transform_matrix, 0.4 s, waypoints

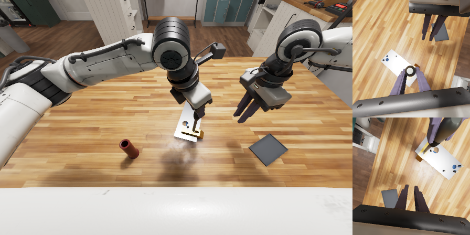R 399 -241 162, 0 0 -100, 97 23 0, 20. L 405 -78 193, 20 -33 -92, -86 -50 0, 30. Base. Head 0 55. Camera 142 0 525, 57 0 -82, 0 -100 0
right matrix: -0.226 0.974 0.003 0.399 0.974 0.227 -0.005 -0.241 -0.005 0.001 -1.000 0.162; gripper: 0.020
left matrix: 0.462 -0.864 0.199 0.405 -0.797 -0.503 -0.333 -0.078 0.388 -0.004 -0.922 0.193; gripper: 0.030
base: 0.000 0.000 0.000
head: 0.000 0.960

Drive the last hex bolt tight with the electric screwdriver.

right matrix: -0.227 0.974 0.002 0.399 0.974 0.227 -0.004 -0.241 -0.005 0.001 -1.000 0.162
left matrix: 0.461 -0.864 0.200 0.406 -0.796 -0.503 -0.336 -0.078 0.391 -0.005 -0.920 0.188; gripper: 0.000
